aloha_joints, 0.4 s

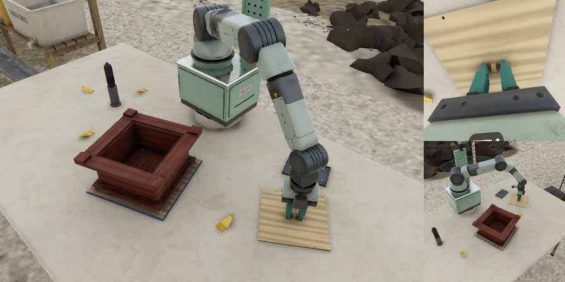R joints -62 71 8 68 -12 41 41, 238 517 777, 0 0 -100, -54 84 0, 26. Camera 862 762 1583, -56 -52 -64, -68 73 0
[-1.085, 1.248, 0.142, 1.194, -0.211, 0.714, 0.718, 0.28]

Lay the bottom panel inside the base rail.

[-1.084, 1.244, 0.142, 1.198, -0.211, 0.714, 0.717, 0.00]
